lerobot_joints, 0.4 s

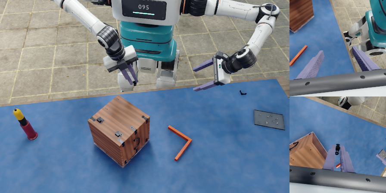R joints 124 18 -121 93 -41 60 29, 430 4 273, -12 31 -95, -40 86 33, 14. L joints 93 87 -97 111 -51 80 -57, 328 282 225, -17 -64 -75, -94 -12 31, 90. Torso joints 378. Base. Camera 1166 181 1091, -62 -11 -78, -17 98 1
{"right_j1.pos": 123.7, "right_j2.pos": 17.8, "right_j3.pos": -120.9, "right_j4.pos": 93.3, "right_j5.pos": -40.8, "right_j6.pos": 60.4, "right_j7.pos": 29.4, "right_grip.pos": 11, "left_j1.pos": 93.2, "left_j2.pos": 86.5, "left_j3.pos": -97.5, "left_j4.pos": 110.6, "left_j5.pos": -50.5, "left_j6.pos": 80.5, "left_j7.pos": -57.2, "left_grip.pos": 70, "t1.pos": 377.6, "forward.pos": 0.0, "left.pos": 0.0, "turn_left.pos": 0.0}

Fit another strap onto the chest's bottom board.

{"right_j1.pos": 123.8, "right_j2.pos": 15.6, "right_j3.pos": -122.3, "right_j4.pos": 87.5, "right_j5.pos": -53.5, "right_j6.pos": 72.0, "right_j7.pos": -0.4, "right_grip.pos": 7, "left_j1.pos": 92.4, "left_j2.pos": 99.3, "left_j3.pos": -95.4, "left_j4.pos": 115.5, "left_j5.pos": -62.9, "left_j6.pos": 85.9, "left_j7.pos": -60.0, "left_grip.pos": 70, "t1.pos": 372.3, "forward.pos": -0.2, "left.pos": 0.0, "turn_left.pos": 0.0}
